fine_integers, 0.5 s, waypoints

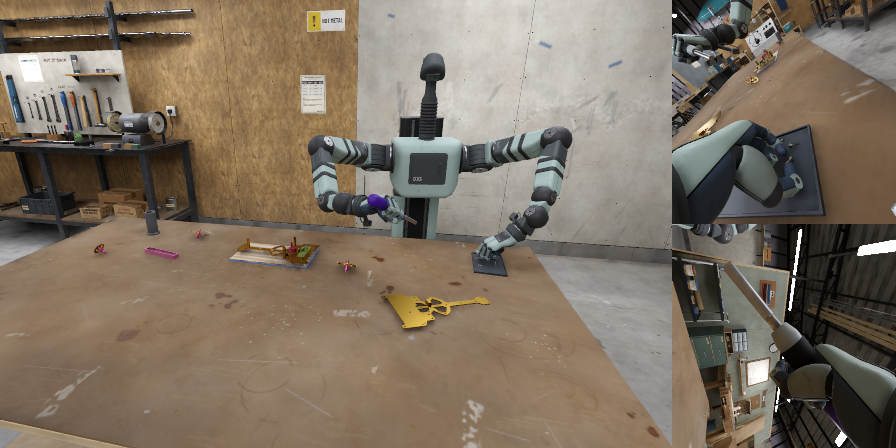R 642 -168 198, 80 43 -42, 2 68 73, 0, tips 29 54 86, 16 31 57, 5 30 57, -8 28 52. L 440 157 1, -24 -11 -96, -23 97 -6, 5, tips 15 -26 90, 15 -52 91, 6 -36 62, -9 -34 55. Base. Camera 1568 -278 526, -94 -6 -34, -6 100 0
64182,-16837,19775,4766,20697,8925,0,2922,5356,8640,1643,3125,5735,483,3046,5695,-777,2757,5242,44043,15713,92,3281,-28636,1271,520,1466,-2648,9006,1497,-5231,9125,551,-3626,6218,-872,-3363,5491,0,0,0

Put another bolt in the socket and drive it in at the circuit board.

64180,-16840,19809,4777,20739,8905,0,2873,5522,8501,1711,3823,4833,494,3845,4994,-833,3756,4439,44013,15698,48,3282,-28629,1265,13,1477,-3055,9034,1597,-4831,9125,550,-3627,6229,-875,-3362,5471,12,2,-1
